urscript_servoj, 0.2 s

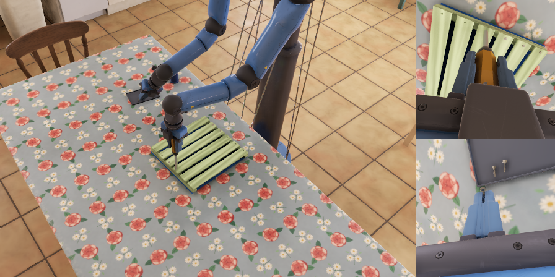R joints -4 -1 75 -34 -60 -55, 480 -295 62, 33 -46 -82, -87 17 -45, 2. L joints -7 24 71 0 -96 22, 577 157 184, 0 0 -100, 26 -97 0, 29. Torso joints 826. Base. Camera 1132 1090 1414, -41 -54 -74, -81 59 2
servoj([-0.0709, -0.0119, 1.3102, -0.5888, -1.0421, -0.9651]) # right
rq_move(250) # right
servoj([-0.1193, 0.4238, 1.2375, -0.0043, -1.6672, 0.3832]) # left
rq_move(177) # left
set_torso([0.826])
set_base([0.000, 0.000, 0.0000])

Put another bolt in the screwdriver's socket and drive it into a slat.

servoj([-0.1890, -0.0652, 1.2974, -0.8154, -0.9557, -0.9264]) # right
rq_move(255) # right
servoj([-0.1191, 0.4220, 1.2247, -0.0023, -1.6517, 0.3828]) # left
rq_move(254) # left
set_base([0.000, 0.000, -0.0001])
